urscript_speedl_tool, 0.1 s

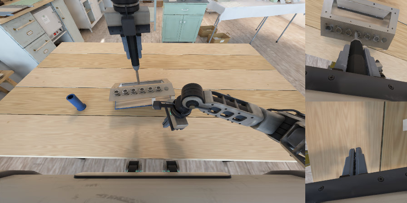R 59 443 183, -28 96 -3, -19 -3 98, 2. L -64 201 341, 0 100 0, 99 0 13, 28. Base. Head 0 55. Camera 490, 0 82 57, 100 0 0

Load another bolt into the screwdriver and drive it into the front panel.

speedl(in_tool([-0.038, -0.011, -0.008, -0.05, 0.30, -1.08]), a=5) # right
rq_move(255) # right
speedl(in_tool([0.000, 0.000, 0.000, 0.00, 0.00, 0.00]), a=5) # left
rq_move(254) # left
set_base([0.000, 0.000, 0.00])
set_head([0.00, 0.00])
